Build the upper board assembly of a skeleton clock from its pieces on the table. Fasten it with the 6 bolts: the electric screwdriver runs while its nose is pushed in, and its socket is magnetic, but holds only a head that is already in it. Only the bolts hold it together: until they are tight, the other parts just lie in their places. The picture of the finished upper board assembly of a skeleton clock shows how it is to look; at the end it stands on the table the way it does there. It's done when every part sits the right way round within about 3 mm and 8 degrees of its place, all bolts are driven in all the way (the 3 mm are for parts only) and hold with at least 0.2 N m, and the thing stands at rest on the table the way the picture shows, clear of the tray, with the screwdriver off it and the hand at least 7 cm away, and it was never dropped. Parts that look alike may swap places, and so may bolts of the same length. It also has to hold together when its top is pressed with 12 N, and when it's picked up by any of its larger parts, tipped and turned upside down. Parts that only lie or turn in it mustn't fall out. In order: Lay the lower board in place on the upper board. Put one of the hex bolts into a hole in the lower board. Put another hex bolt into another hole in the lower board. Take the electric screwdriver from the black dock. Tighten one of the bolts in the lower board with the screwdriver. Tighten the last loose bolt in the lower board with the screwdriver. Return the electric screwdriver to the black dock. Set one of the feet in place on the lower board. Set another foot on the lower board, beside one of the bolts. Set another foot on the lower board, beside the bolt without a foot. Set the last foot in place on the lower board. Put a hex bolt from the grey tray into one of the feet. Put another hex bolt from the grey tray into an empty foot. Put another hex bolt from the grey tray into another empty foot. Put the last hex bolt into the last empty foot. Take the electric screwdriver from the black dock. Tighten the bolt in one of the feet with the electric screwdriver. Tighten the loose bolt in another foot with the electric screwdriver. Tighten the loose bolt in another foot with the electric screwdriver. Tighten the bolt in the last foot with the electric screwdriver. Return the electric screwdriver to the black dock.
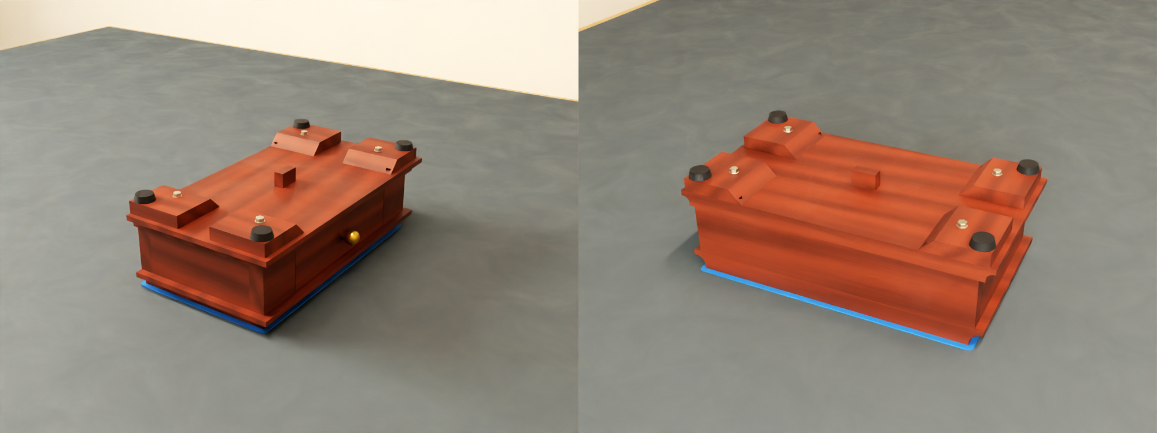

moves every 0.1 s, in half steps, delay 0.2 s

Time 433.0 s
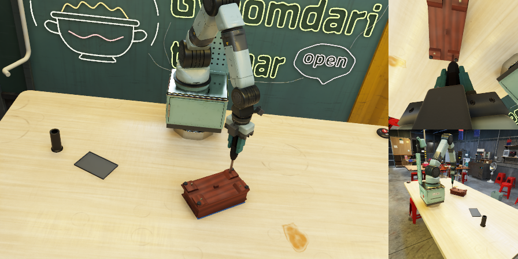C538 R561740535500600501429500570029e534618579

hold
hold
hold
hold
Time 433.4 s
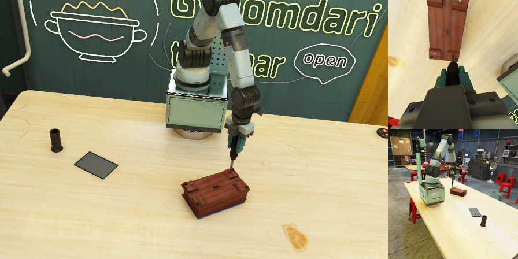C538 R561740535500600501429500570029e534618579

hold
hold
R500508500
hold
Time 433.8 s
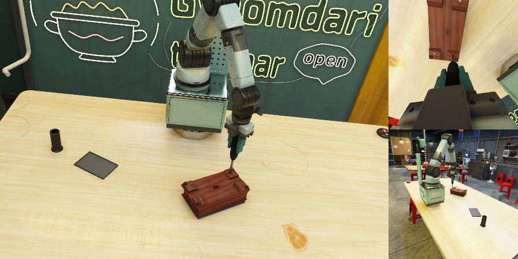C538 R561740535500600501429500570030e534618579

hold
R500506500
hold
hold
hold
hold
Re508502499
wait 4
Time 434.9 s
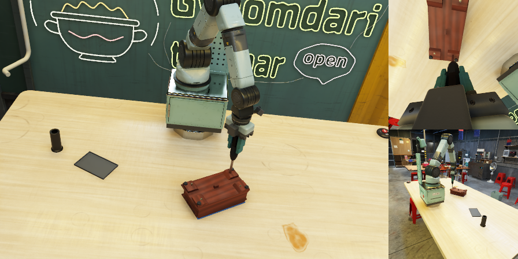C538 R561740535500600501429500570030e535618579

hold
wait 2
R500502500
R500490500
R494476497
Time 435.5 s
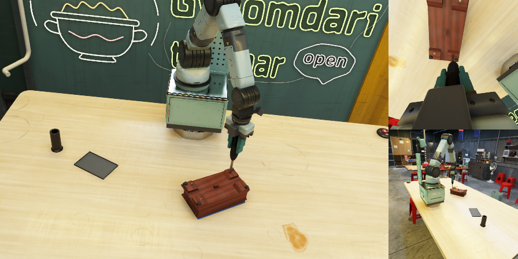C538 R561740535500600501429500570030e535618579

R473460485
R448448473
R427458463
R415472458
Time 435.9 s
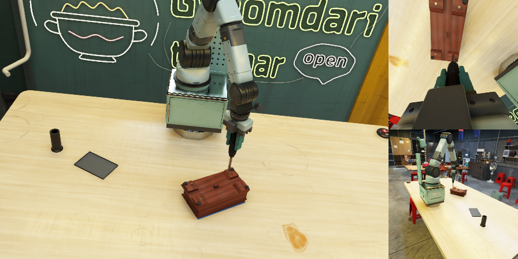C538 R557734533501600500429500570030e533615582

R406478453
R410480456
R412484456
R421490461
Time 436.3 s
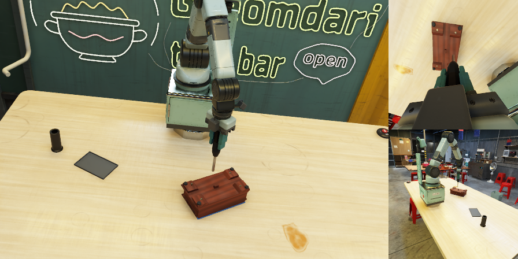C538 R540728524501600500429500570030e524614583

R437500466
R450508473
R471516483
R491516493
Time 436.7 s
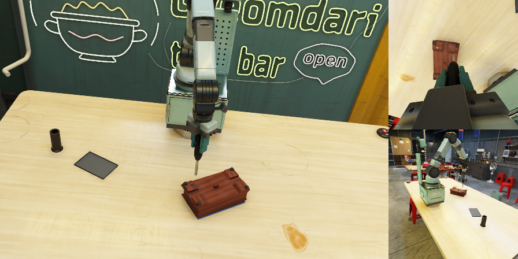C538 R525727516501600500429500570030e518616580

R498510498
hold
hold
hold
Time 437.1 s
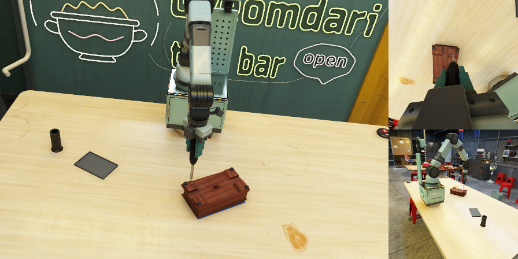C538 R522730515501600500429500570030e516618577

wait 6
R502504500
R504512502
R506518505
R506520505
R504520504
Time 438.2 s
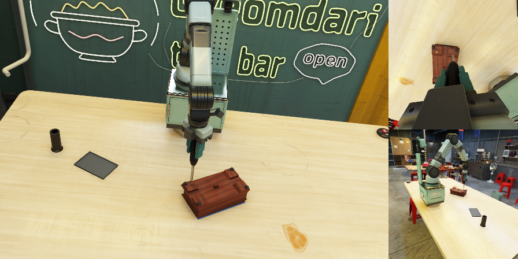C538 R523732515501600500429500570030e516618576

R502516502
R502510500
hold
hold
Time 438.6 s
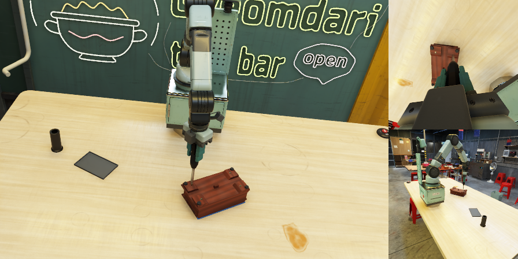C538 R523736516501600500429500570030e517620574

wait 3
R500500500
R500506500
R500510502
R500510502
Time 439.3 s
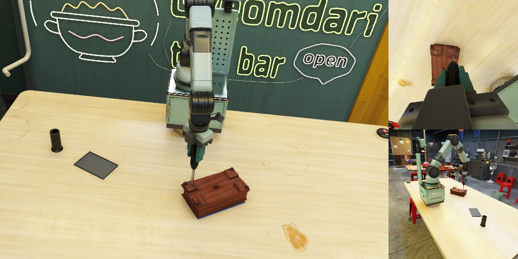C538 R524736516501600500429500570030e517620574

R500510500
hold
hold
R502508502
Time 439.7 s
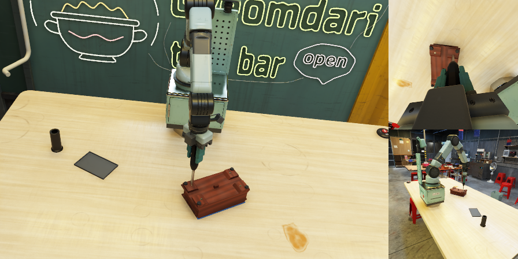C538 R524738516501600501429500570030e517621573

hold
hold
hold
R500508500
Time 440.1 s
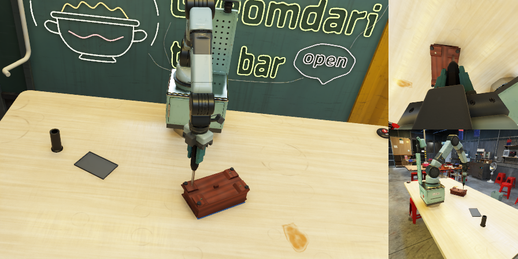C538 R524738516501600500429501570029e517621573

hold
hold
hold
R500508500
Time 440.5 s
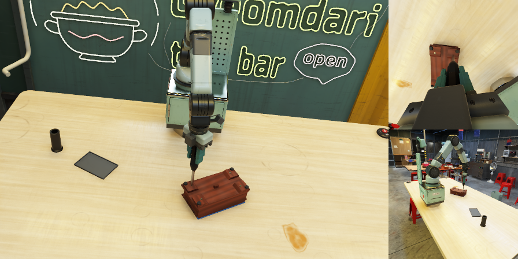C538 R524738516500600501429500570029e517621572

hold
hold
R500508500
hold
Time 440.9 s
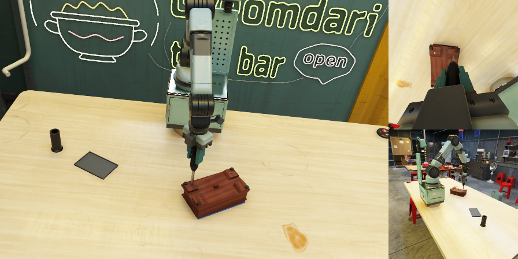C538 R524738516500600501429500570029e517621572

hold
hold
hold
R500508500
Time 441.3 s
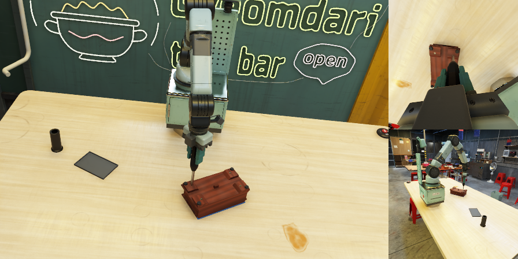C538 R524739516501600501429500570029e517621572

hold
hold
R500508500
hold
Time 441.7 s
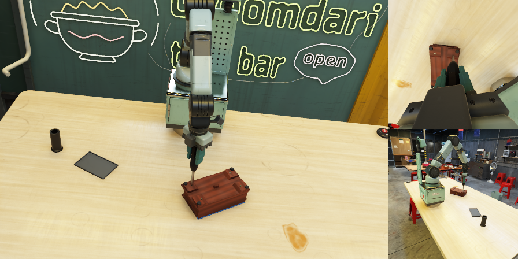C538 R524739516501600501429500570029e517621572

hold
hold
R500508500
hold
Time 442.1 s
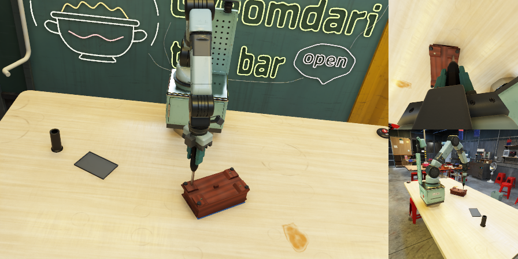C538 R524739516501600501429500570029e517621572

hold
hold
R500508502
hold
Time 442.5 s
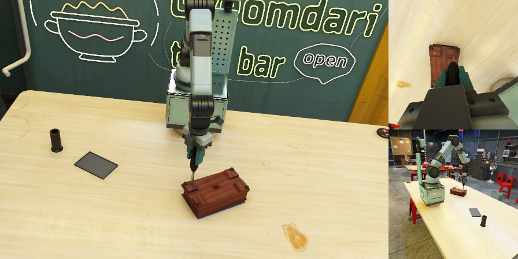C538 R524739516501600501429500570029e517621572

hold
R500508500
hold
hold
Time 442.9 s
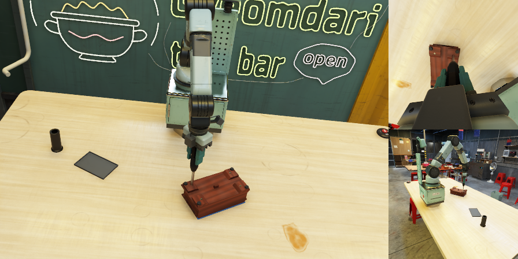C538 R524739516501600500429500570029e517621572

hold
hold
hold
R500508500
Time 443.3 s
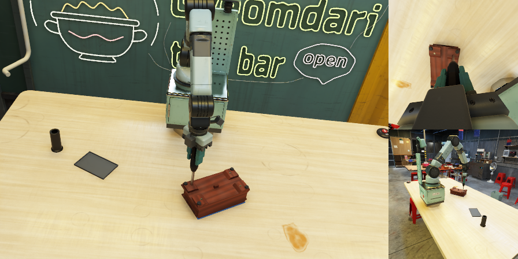C538 R524739516501600501429500570029e517621572

hold
hold
hold
R500508500
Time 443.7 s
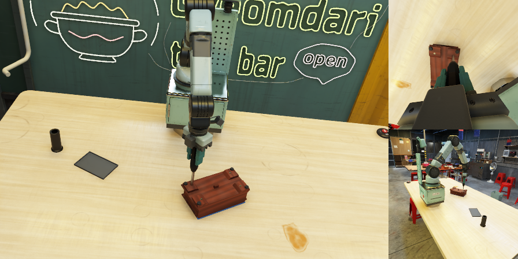C538 R524740516501600501429500570029e517622571

hold
hold
hold
R500508500
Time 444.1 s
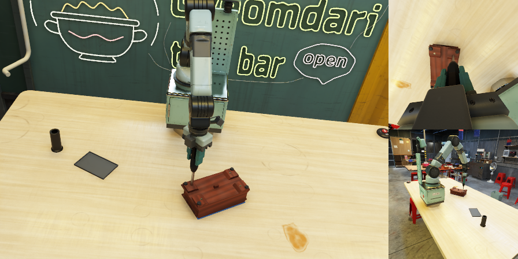C538 R524740516501600501429500570029e517622571

hold
hold
hold
hold
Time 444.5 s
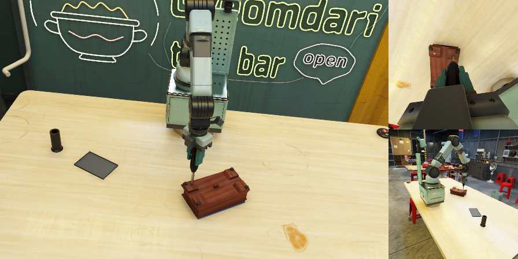C538 R524740516500600501429500570029e517622571

hold
Re558502499
R500498500
R502480502
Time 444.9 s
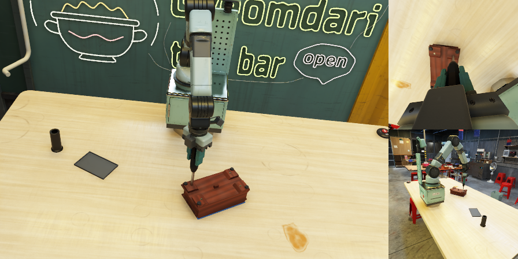C538 R524740516501600501429500570029e517622571

R485464507498502500500
R463446515498506500500
R435446526500510500500
R412460536500512500500
